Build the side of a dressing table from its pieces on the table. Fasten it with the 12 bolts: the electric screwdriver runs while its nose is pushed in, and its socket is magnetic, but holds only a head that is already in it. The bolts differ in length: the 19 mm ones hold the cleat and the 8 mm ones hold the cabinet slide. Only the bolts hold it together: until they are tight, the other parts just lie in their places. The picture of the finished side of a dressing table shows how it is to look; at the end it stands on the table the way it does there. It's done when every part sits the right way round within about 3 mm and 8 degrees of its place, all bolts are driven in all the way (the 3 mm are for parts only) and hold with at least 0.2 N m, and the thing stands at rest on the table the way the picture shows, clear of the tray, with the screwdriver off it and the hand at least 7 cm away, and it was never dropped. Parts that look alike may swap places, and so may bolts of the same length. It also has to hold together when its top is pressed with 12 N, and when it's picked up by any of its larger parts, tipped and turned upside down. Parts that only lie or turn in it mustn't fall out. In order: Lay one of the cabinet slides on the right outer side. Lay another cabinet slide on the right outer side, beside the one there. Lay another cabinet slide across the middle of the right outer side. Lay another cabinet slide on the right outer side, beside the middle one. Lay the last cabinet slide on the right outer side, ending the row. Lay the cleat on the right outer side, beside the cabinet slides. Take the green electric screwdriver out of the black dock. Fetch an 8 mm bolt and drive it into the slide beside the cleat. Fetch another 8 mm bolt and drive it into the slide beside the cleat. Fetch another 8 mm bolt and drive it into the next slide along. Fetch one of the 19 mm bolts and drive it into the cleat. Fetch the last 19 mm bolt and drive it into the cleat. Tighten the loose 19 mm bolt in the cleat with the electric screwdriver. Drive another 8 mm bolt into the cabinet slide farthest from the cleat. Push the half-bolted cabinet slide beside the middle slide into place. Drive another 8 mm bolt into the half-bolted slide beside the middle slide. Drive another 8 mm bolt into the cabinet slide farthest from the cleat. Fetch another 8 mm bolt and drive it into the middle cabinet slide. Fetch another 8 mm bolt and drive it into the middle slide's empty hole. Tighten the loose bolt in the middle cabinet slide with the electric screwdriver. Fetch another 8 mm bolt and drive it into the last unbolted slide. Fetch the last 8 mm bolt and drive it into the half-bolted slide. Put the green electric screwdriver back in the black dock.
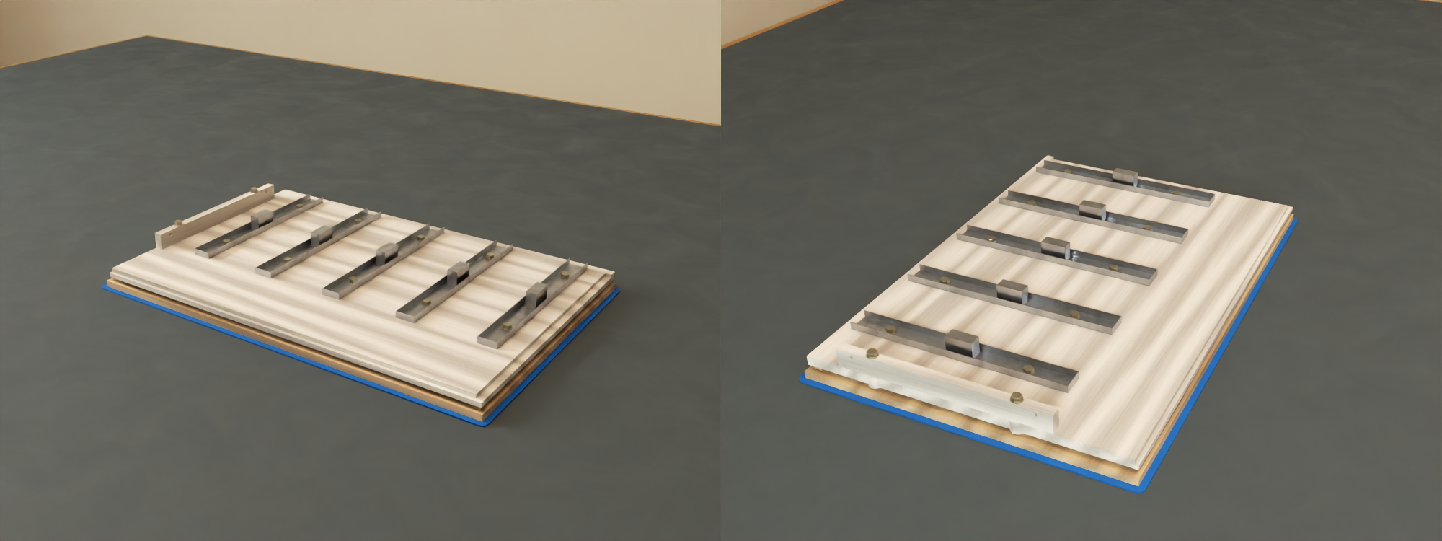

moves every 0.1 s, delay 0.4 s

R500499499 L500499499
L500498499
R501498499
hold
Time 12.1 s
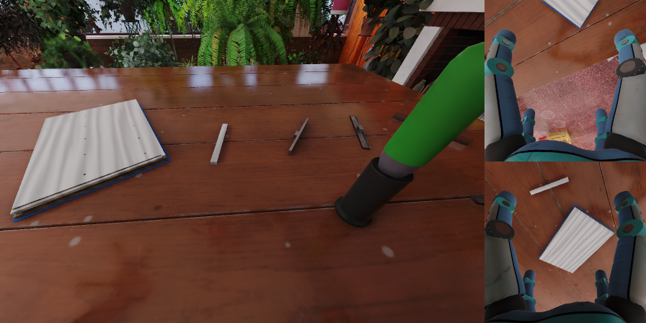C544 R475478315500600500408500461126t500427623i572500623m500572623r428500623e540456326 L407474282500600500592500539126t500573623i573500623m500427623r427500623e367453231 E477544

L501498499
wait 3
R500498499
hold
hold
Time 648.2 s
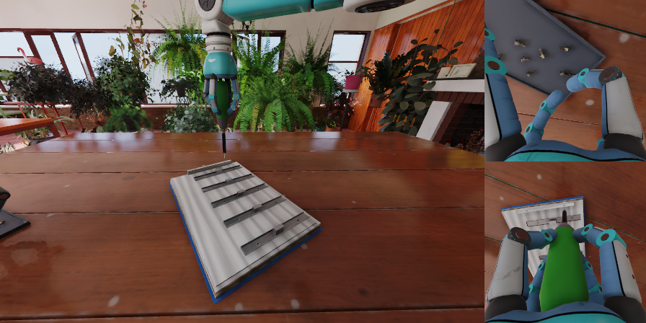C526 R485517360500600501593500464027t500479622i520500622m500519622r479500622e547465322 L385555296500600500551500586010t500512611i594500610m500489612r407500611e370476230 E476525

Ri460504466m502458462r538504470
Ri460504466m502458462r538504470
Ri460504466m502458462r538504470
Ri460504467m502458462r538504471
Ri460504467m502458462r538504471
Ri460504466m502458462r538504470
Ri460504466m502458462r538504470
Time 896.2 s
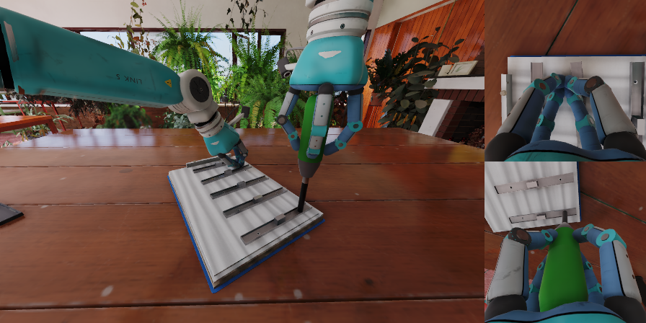C525 R523520306500600500594500466026t500480622i520500622m500519622r479500622e594459321 L495548349543584535590467471000t500506622i505500624m500496624r497500624e436488269 E476525

Ri460496468m503462470r539496469
Ri460496467m503462470r539496468 L504501495
Ri460496467m503462470r539496468
Ri460496468m503462470r539496468
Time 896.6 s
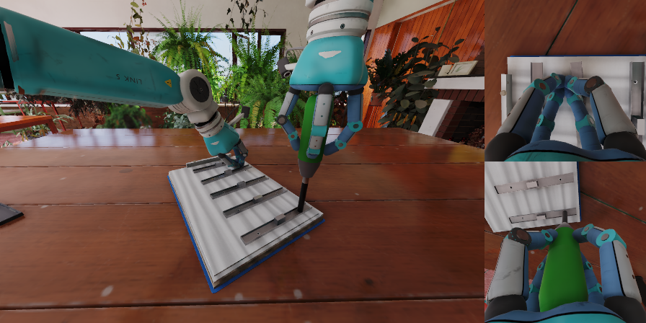C525 R523520306500600500594500466026t500480622i520500622m500519622r479500622e594459321 L495548349543584535590467471000t500506622i505500624m500496624r497500624e436488269 E476525

Ri460496468m503462470r539496468
Ri460496468m503462470r539496468
Ri460496468m503462470r539496469
Ri460496468m503462470r539496469
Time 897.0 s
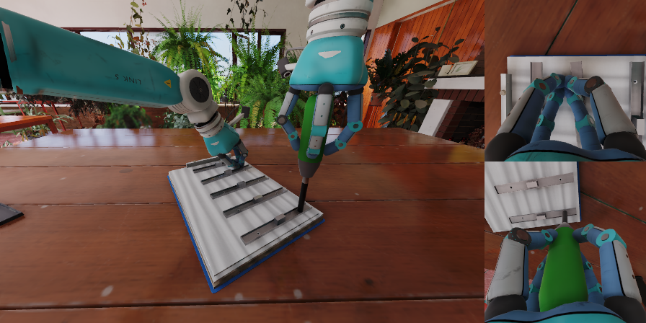C525 R523520306500600500594500466026t500480622i520500622m500519622r479500622e594459321 L495548349542583535590467471000t500506623i505500624m500496624r497500624e436488269 E476525

Ri460496468m503462470r539496469
Ri460496468m503462470r539496469
Ri460496468m503462470r539496469
Ri460496468m503462470r539496469 L504502495
Ri460496468m503462470r539496469 L504502494
Ri460496468m503462470r539496468
Ri460496467m503462470r539496468 L505503494i458500453
Ri460496467m503462470r539496468
Ri460496468m503462470r539496468
Ri460496468m503462470r539496468
Ri460496468m503462470r539496468 Lr539500453
Ri460496468m503462470r539496468
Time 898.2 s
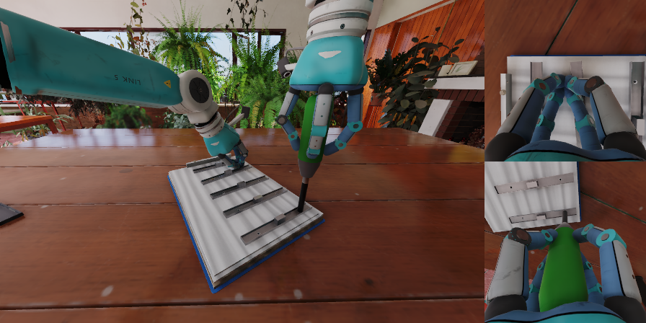C525 R523520306500600500594500466026t500480622i520500622m500519622r479500622e594459321 L495549349542583535590467471000t500506623i505500624m500496624r498500624e436488269 E476525

Ri460496468m503462470r539496468
Ri460496468m503462470r539496468
Ri460496468m503462470r539496468
Ri460496468m503462470r539496468
Ri460496468m503462470r539496468 L504503494
Ri460496468m503462470r539496468
Ri460496468m503462470r539496468 L505504494
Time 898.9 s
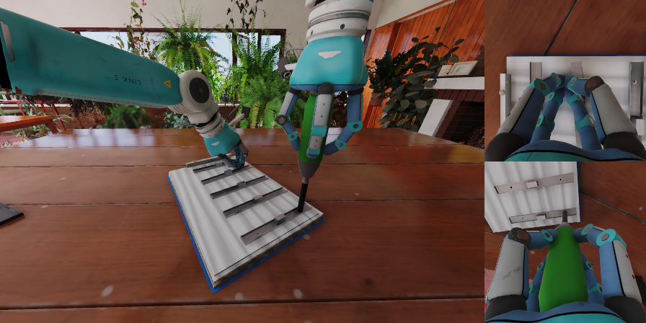C525 R523520306500600501594500466026t500480622i520500622m500519622r479500622e594459321 L495549348542583535590467471000t500506623i505500624m500496624r498500624e436488269 E476525

Ri460496468m503462470r539496468
Ri460496468m503462470r539496468
Ri460496468m503462470r539496468
Ri460496468m503462470r539496468
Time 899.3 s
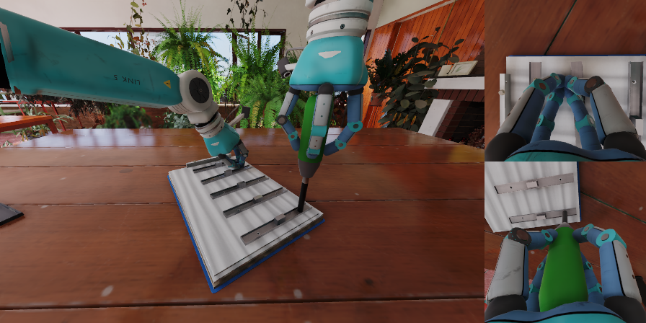C525 R523520306500600500594500466026t500480622i520500622m500519622r479500622e594459321 L495549348543583535590467471000t500506623i505500624m500496624r498500624e435488269 E476525

Ri460496468m503462470r539496468
Ri460496468m503462470r539496468
Ri460496468m503462470r539496468
Ri460496468m503462470r539496468
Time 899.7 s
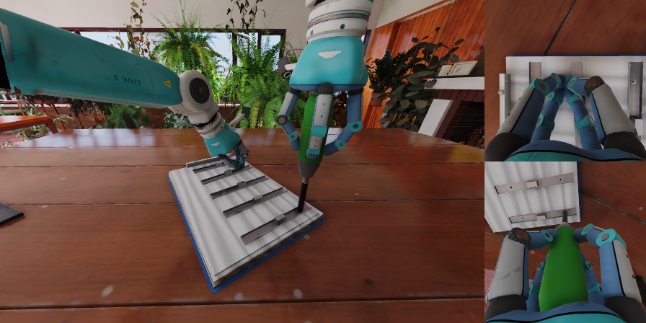C525 R523520306500600501594500466026t500480622i520500622m500519622r479500622e594459321 L495549348543583535590467471000t500506623i505500624m500496624r498500624e435488269 E476525

Ri460496468m503462470r539496468
Ri460496468m503462470r539496468 L505504494
Ri460496468m503462470r539496468 L505504493
Ri460496468m503462470r539496468
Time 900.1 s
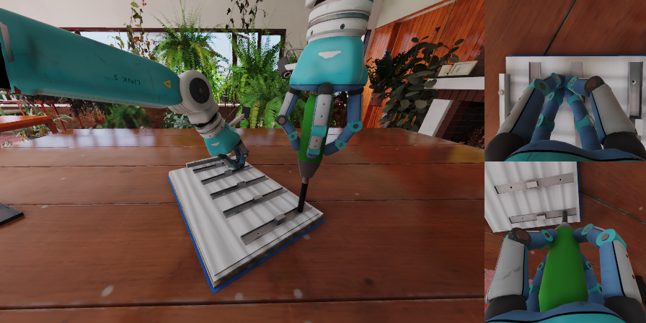C525 R523520306500600501594500466026t500480622i520500622m500519622r479500622e594459321 L495549348543583535590467471000t500506623i505500624m500496624r498500624e435488269 E476525

Ri460496468m503462470r539496468 L506504492
Ri460496468m503462470r539496468
Ri460496468m503462470r539496468 L505504493
Ri460496468m503462470r539496468
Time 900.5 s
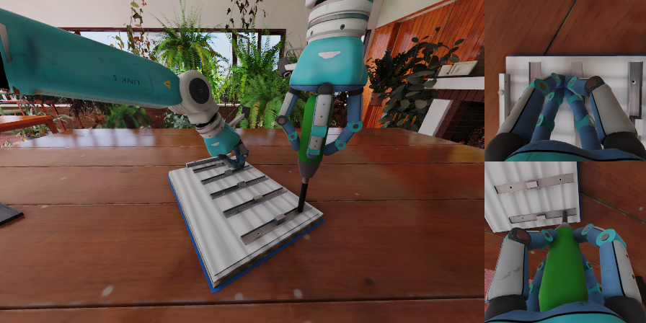C525 R523520306500600500594500466026t500480622i520500622m500519622r479500622e594459321 L495549348543583536590467471000t500506623i505500624m500496624r498500624e435488269 E476525

Ri460496468m503462470r539496468
Ri460496468m503462470r539496468
Ri460496468m503462470r539496468
Ri460496468m503462470r539496468
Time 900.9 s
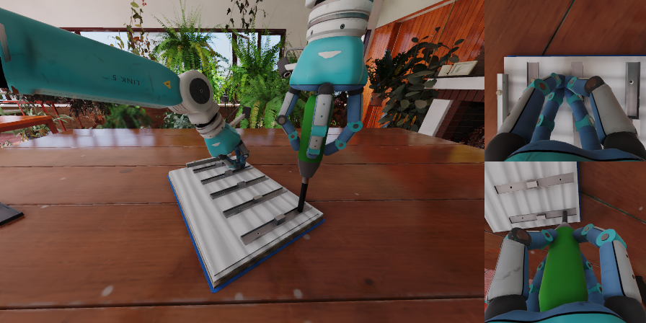C525 R523520306500600501594500466026t500480622i520500622m500519622r479500622e594459321 L495549348543583536590467471000t500506623i505500624m500496624r498500624e435488269 E476525

Ri460496468m503462470r539496468
Ri460496468m503462470r539496468 L504504494
Ri460496468m503462470r539496468 L505504494
Ri460496467m503462469r539496468
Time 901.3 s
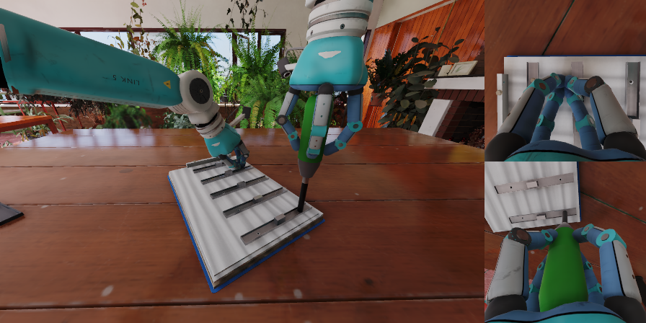C525 R523520306500600501594500466026t500480622i520500622m500519622r479500622e594459321 L495549348543583535590467471000t500506623i505500624m500496624r498500624e435488269 E476525

Ri460496468m503462470r539496468
Ri460496468m503462470r539496468
Ri460496468m503462470r539496468
Ri460496468m503462470r539496468
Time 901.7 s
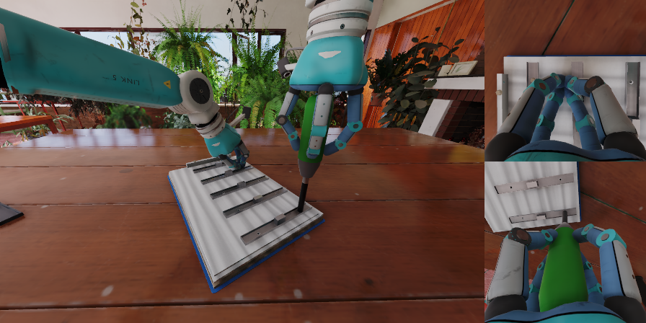C525 R523520306500600500594500466026t500480622i520500622m500519622r479500622e594459321 L495549348543583536590467471000t500506623i505500624m500496624r498500624e435488269 E476525

Ri460496468m503462470r539496468
Ri460496467m503462469r539496468
Ri460496467m503462469r539496468
Ri460496468m503462469r539496468
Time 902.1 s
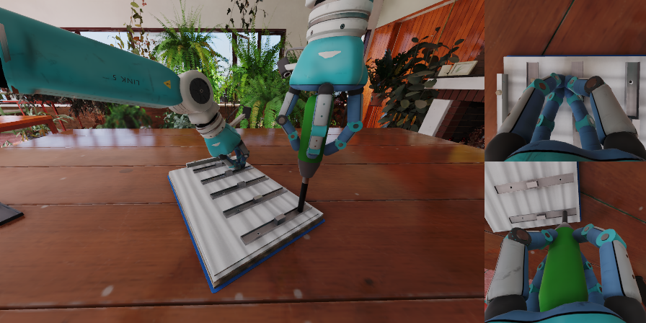C525 R523520306500600501594500466026t500480622i520500622m500519622r479500622e594459321 L495549348543583535590467471000t500506623i505500624m500496624r498500624e435488269 E476525

Ri460496468m503462469r539496468 L505504494
Ri460496468m503462470r539496468 L505504493
Ri460496468m503462470r539496468
Ri460496467m503462469r539496468
Ri460496467m503462469r539496468
Ri460496468m503462469r539496468
Ri460496468m503462469r539496468
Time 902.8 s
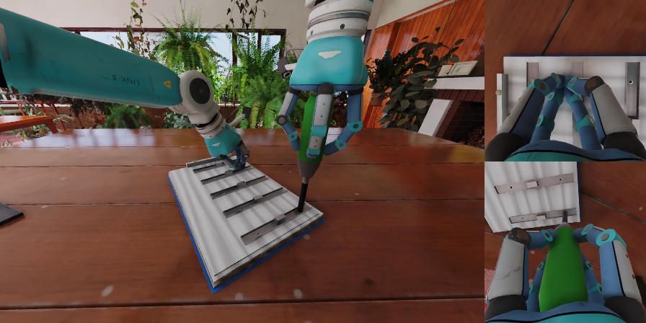C525 R523520306500600500594500466026t500480622i520500622m500519622r479500622e594459321 L495549348543583536590467471000t500506623i505500624m500496624r498500624e435488269 E476525

Ri460496468m503462470r539496468
Ri460496467m503462469r539496468
Ri460496467m503461469r539496468
Ri460496468m503461469r539496468
Ri460496468m503462469r539496468
Ri460496468m503462469r539496468 L505505493
Ri460496467m503462469r539496468 L506505492
Ri460496467m503461469r539496468
Ri460496468m503461469r539496468
Ri460496468m503461469r539496468
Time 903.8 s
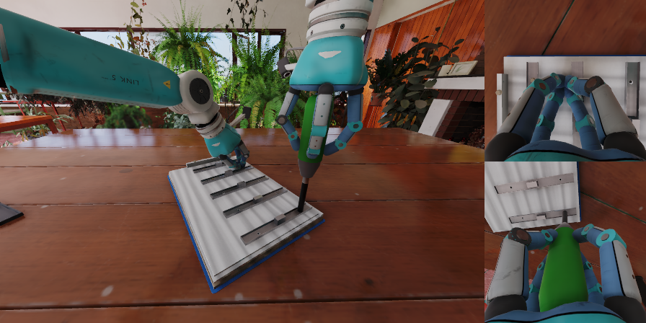C525 R523520306500600500594500466026t500480622i520500622m500519622r479500622e594459321 L495549347542583536590467471000t500506623i505500624m500496624r498500624e435488269 E476525

Ri460496468m503461469r539496468
Ri460496467m503461469r539496468
Ri460496467m503461469r539496468
Ri460496468m503461469r539496468
Ri460496468m503461469r539496468
Ri460496468m503461469r539496468
